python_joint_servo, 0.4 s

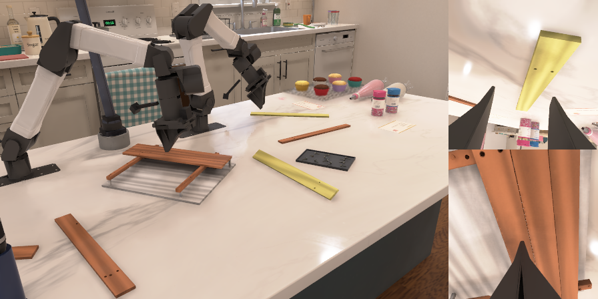R joints 55 34 73 66 92 24, 283 42 823, 10 8 -99, -51 86 2, 0. L joints -100 -11 135 32 56 -54, 78 583 808, 50 42 -76, -63 78 1, 56. Camera 1176 -420 1209, -75 55 -37, 60 80 -3
right.servo_j([0.962, 0.588, 1.280, 1.151, 1.602, 0.421])
right.gripper.move(0.000)
left.servo_j([-1.738, -0.184, 2.358, 0.563, 0.980, -0.939])
left.gripper.move(0.056)

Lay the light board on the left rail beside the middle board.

left.servo_j([-1.830, -0.156, 2.374, 0.544, 0.950, -0.985])
